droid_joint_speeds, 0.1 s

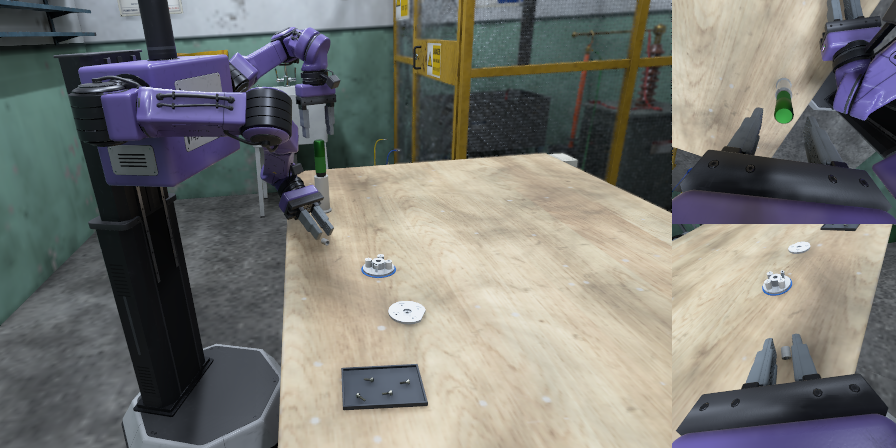R joints 89 -12 56 101 -67 -142 31, 393 -3 35, 67 -51 -54, -60 -80 0, 24. L joints 137 69 60 139 -35 -106 -134, 334 213 227, 0 0 -100, -80 -60 0, 58. Torso joints 698. Camera 683 -969 469, -24 89 -38, 97 24 -5

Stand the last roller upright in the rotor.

[-0.06, -0.01, -0.05, -0.05, -0.07, 0.04, -0.02, 0.74, 0.00, 0.00, 0.00, 0.00, 0.00, 0.00, 0.00, 0.39, 0.000]
